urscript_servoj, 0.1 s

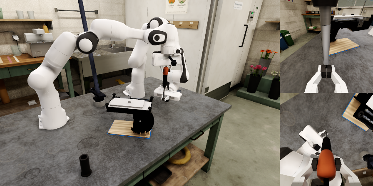R joints 58 40 3 59 -3 81 -97, 441 281 345, 3 -1 -100, -38 -93 0, 34. L joints -30 18 10 154 88 78 9, 436 291 127, 34 -93 -15, -94 -34 -1, 2. Camera 1133 -550 649, -69 60 -41, 65 76 2
servoj([1.0143, 0.6897, 0.0463, 1.0258, -0.0595, 1.4180, -1.6976]) # right
rq_move(146) # right
servoj([-0.5283, 0.3105, 0.1782, 2.6791, 1.5330, 1.3672, 0.1519]) # left
rq_move(249) # left

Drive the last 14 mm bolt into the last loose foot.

servoj([1.0246, 0.6954, 0.0318, 1.0127, -0.0503, 1.4282, -1.5870]) # right
rq_move(255) # right
servoj([-0.5293, 0.3089, 0.1779, 2.6799, 1.5327, 1.3699, 0.1521]) # left
rq_move(255) # left
